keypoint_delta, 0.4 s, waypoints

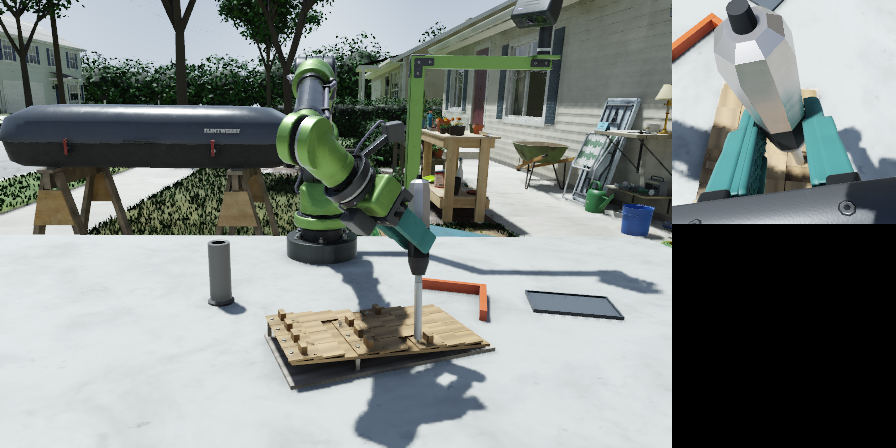R 114 187 677, 69 64 33, 53 -13 -84, 30. Camera 359, 0 24 97, 100 -1 0

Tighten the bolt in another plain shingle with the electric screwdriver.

R502508476513486493483497541
